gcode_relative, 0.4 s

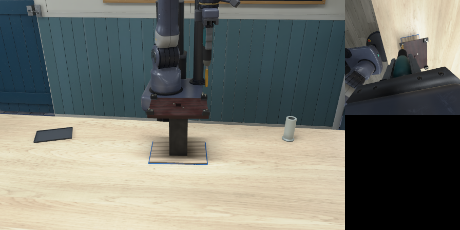R 412 197 396, -1 1 -100, 99 17 0, 34. Base. Camera 1507 201 649, -90 -10 -43, -11 99 -1

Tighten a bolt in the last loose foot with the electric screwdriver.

G91 G1 X0.9 Y-2.2 Z-16.7 A0.0 B0.0 C0.0 S0.0
